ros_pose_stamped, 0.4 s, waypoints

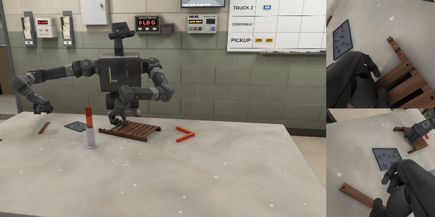R 399 -448 76, 0 0 -100, -1 100 0, 18, tips 17 24 106, 17 70 108, 6 43 74, -10 40 66, -21 39 60. L 493 -6 14, 11 14 -98, 56 81 17, 11, tips 17 -29 105, 18 -66 108, 7 -43 73, -10 -40 64, -21 -39 59. Base. Camera 2030 73 618, -94 11 -31, 12 99 -1
right_pose: {position: {x: 0.3993, y: -0.4479, z: 0.0758}, orientation: {x: 0.005, y: -1.000, z: -0.002, w: 0.002}}
right_gripper: {position: 0.0179}
right_thumb: {thumb_x: 0.0170, thumb_y: 0.0236, thumb_z: 0.1064}
right_index: {index_x: 0.0169, index_y: 0.0699, index_z: 0.1076}
right_middle: {middle_x: 0.0060, middle_y: 0.0431, middle_z: 0.0736}
right_ring: {ring_x: -0.0099, ring_y: 0.0404, ring_z: 0.0661}
right_little: {little_x: -0.0212, little_y: 0.0392, little_z: 0.0598}
left_pose: {position: {x: 0.4925, y: -0.0063, z: 0.0140}, orientation: {x: 0.300, y: 0.950, z: 0.081, w: 0.033}}
left_gripper: {position: 0.0112}
left_thumb: {thumb_x: 0.0174, thumb_y: -0.0287, thumb_z: 0.1054}
left_index: {index_x: 0.0175, index_y: -0.0664, index_z: 0.1077}
left_middle: {middle_x: 0.0066, middle_y: -0.0434, middle_z: 0.0734}
left_ring: {ring_x: -0.0099, ring_y: -0.0404, ring_z: 0.0643}
left_little: {little_x: -0.0212, little_y: -0.0388, little_z: 0.0588}
base: {forward: 0.0000, left: 0.0000, turn_left: 0.000}

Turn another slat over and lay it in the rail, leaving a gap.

right_pose: {position: {x: 0.3997, y: -0.4476, z: 0.0759}, orientation: {x: 0.005, y: -1.000, z: -0.003, w: 0.002}}
right_gripper: {position: 0.0184}
right_thumb: {thumb_x: 0.0162, thumb_y: 0.0239, thumb_z: 0.1072}
right_index: {index_x: 0.0168, index_y: 0.0700, index_z: 0.1075}
right_middle: {middle_x: 0.0060, middle_y: 0.0431, middle_z: 0.0734}
right_ring: {ring_x: -0.0099, ring_y: 0.0405, ring_z: 0.0658}
right_little: {little_x: -0.0211, little_y: 0.0392, little_z: 0.0598}
left_pose: {position: {x: 0.4933, y: -0.0054, z: 0.0219}, orientation: {x: 0.299, y: 0.950, z: 0.081, w: 0.032}}
left_gripper: {position: 0.0176}
left_thumb: {thumb_x: 0.0174, thumb_y: -0.0231, thumb_z: 0.1071}
left_index: {index_x: 0.0173, index_y: -0.0685, index_z: 0.1076}
left_middle: {middle_x: 0.0066, middle_y: -0.0431, middle_z: 0.0745}
left_ring: {ring_x: -0.0099, ring_y: -0.0401, ring_z: 0.0660}
left_little: {little_x: -0.0213, little_y: -0.0384, little_z: 0.0596}
base: {forward: 0.0000, left: 0.0001, turn_left: 0.000}
